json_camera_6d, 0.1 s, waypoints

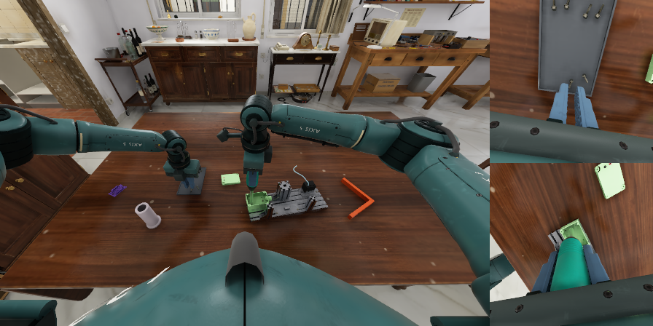R 24 41 493, -1 70 71, 9 -71 70, 36. L -216 85 638, 0 70 71, 100 5 -5, 12. Base. Head 0 45. Camera 555, 0 -71 -71
{"right": {"position": [0.024, 0.041, 0.493], "rotation": [-0.996, -0.069, 0.057, 0.089, -0.708, 0.701], "gripper": 0.036}, "left": {"position": [-0.216, 0.085, 0.638], "rotation": [0.072, -0.711, 0.700, 0.997, 0.054, -0.048], "gripper": 0.012}, "base": [0.000, 0.000, 0.000], "head": [-0.001, 0.787]}

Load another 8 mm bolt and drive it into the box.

{"right": {"position": [0.024, 0.043, 0.494], "rotation": [-0.996, -0.069, 0.057, 0.089, -0.708, 0.701], "gripper": 0.000}, "left": {"position": [-0.216, 0.085, 0.637], "rotation": [0.072, -0.711, 0.700, 0.997, 0.053, -0.048], "gripper": 0.012}, "base": [0.000, 0.000, 0.000], "head": [0.003, 0.784]}
